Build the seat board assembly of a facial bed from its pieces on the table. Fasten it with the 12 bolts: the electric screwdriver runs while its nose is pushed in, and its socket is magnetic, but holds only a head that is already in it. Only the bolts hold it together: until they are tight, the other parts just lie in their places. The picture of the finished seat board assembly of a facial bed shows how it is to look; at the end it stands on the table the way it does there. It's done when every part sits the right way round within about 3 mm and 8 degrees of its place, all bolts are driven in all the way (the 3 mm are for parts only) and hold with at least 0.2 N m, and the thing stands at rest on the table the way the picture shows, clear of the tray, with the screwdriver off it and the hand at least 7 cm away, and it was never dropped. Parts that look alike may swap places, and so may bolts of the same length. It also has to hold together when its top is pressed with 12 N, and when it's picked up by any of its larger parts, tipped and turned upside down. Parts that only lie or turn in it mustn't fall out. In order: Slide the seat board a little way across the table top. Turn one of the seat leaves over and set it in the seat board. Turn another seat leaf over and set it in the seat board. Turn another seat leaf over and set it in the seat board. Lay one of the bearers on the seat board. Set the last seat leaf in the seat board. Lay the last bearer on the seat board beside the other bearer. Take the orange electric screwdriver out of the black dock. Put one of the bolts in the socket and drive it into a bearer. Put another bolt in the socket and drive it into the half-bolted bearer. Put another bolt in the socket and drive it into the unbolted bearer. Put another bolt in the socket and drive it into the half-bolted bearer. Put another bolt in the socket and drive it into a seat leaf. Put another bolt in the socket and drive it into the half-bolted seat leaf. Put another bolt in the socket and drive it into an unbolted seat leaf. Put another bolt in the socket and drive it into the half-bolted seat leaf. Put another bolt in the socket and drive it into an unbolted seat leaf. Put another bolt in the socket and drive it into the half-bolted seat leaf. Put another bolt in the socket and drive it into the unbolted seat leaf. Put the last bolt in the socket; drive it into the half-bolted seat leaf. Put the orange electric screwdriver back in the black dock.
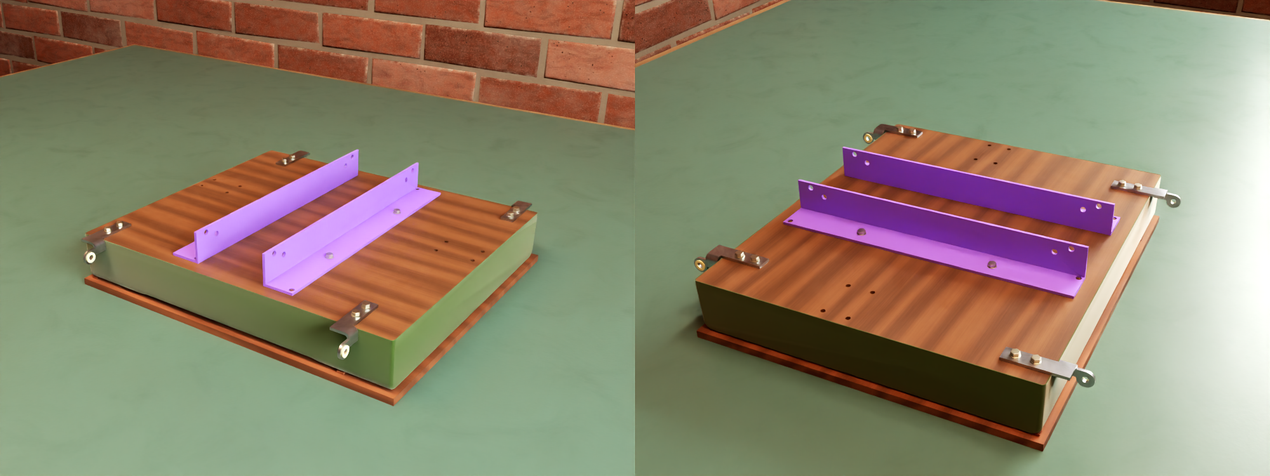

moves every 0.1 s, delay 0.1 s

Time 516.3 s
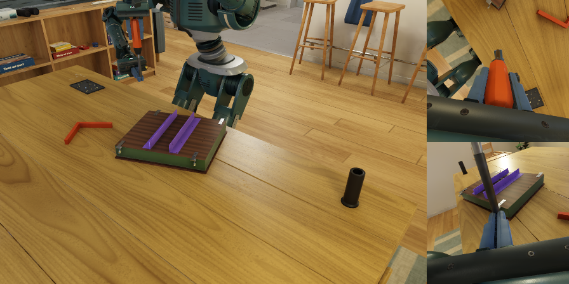C532 R429634582547523415412501452001e380600698 L431594583501600499401501484030e487533533

R500500500500500500505
hold
hold
L500498500
L500496501
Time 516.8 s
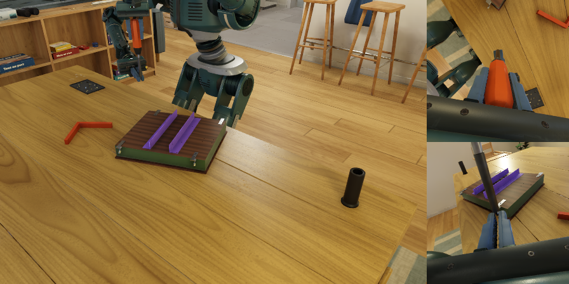C532 R429634582547523415412501452005e380600698 L431594583501600499401501484030e487533534

R500500502 L500493501
R498499504 L501491500
R496498508 L501491499
R494497511 L500492499
R494497510
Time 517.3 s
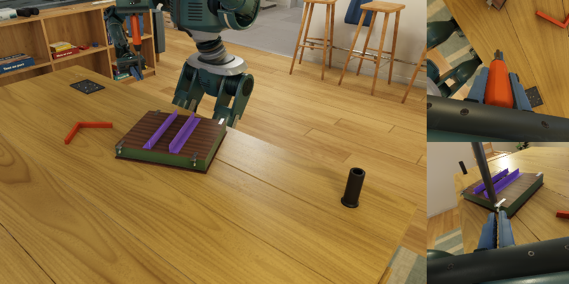C532 R428634585547523415412501452005e381600700 L431591582501600499401501484030e488532534

R495497507
R498498504 L500499500
hold
hold
hold
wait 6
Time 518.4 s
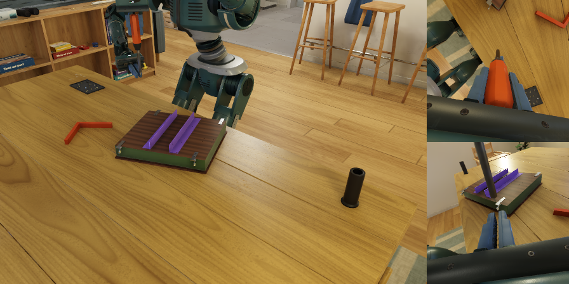C532 R426633588547523415412501452005e383598704 L431590582501600499401501484030e488532534

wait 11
R499501501501500499500 L500499499
R494502505505502496500 L502500492500501500500
R488504509510504493500 L505502483500502500500
R480507514518506489500 L509505471500504500500e519504486
R474510519525509484500 L513508461500505500500
R469510521527512482500 L514509456499506500500
